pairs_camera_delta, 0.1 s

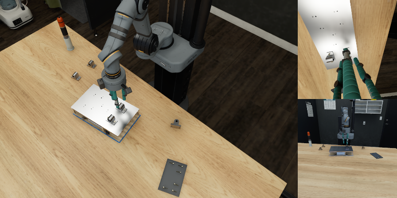R -148 6 1137, 0 57 82, 4 -82 57, 46. Base. Camera 1080, 0 -56 -83

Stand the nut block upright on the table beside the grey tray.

position x=+0 y=-1 z=-2 rotation rx=+0.3 ry=+0.1 rz=+0.0 | base forward=+0 left=+0 turn_left=+0.0
